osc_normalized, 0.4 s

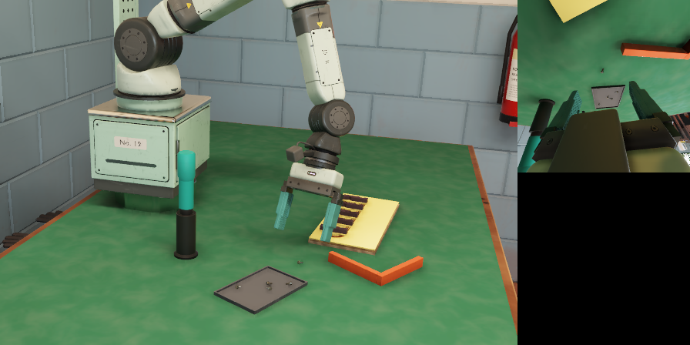R 406 -244 71, -13 -40 -91, 95 -30 0, 90. Camera 577 -1385 552, -21 93 -31, 97 24 4

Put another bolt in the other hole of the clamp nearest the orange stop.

[-0.007, -0.017, -0.093, 0.196, -0.094, -0.295, -0.62]
